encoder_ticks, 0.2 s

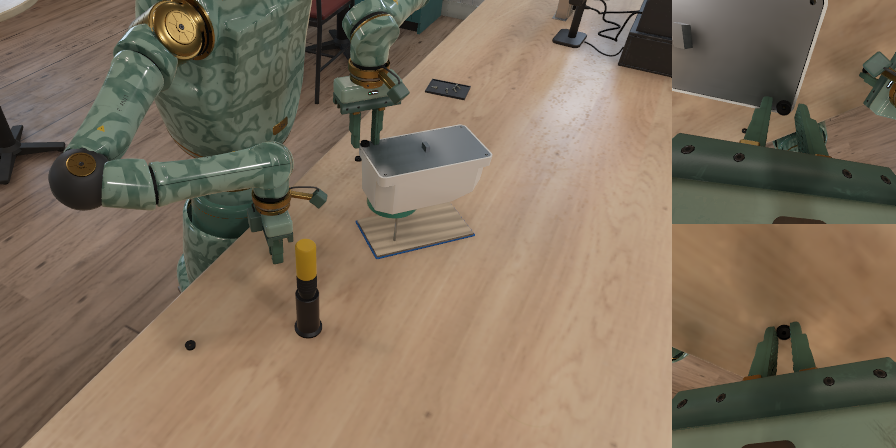R joints 46 72 -60 132 -148 100 159, 349 -305 14, -1 0 -100, 74 -67 0, 16. L joints 111 -11 -91 74 135 -110 80, 443 -132 209, 0 0 -100, -65 -76 0, 28. Torso joints 245. Base. Camera 834 -935 786, -37 65 -66, 87 50 1
2571,2864,1370,3548,362,3189,3854,16,3315,1920,1015,2890,3586,798,2957,28,245,0,0,2048

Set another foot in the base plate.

2589,2869,1379,3561,374,3212,3844,0,3327,1921,1019,2890,3600,791,2960,28,245,0,0,2048
